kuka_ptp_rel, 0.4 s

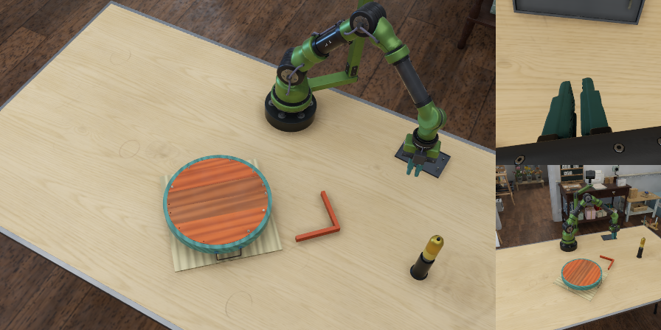R joints -54 32 -21 100 -5 55 49, 366 257 71, 8 -3 -100, 56 83 2, 12. Camera 1132 -463 1468, -54 15 -83, 28 96 -1

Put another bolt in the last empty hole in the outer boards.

PTP_REL {A1 -0.23, A2 3.09, A3 7.67, A4 -5.47, A5 0.78, A6 -2.94, A7 18.54}
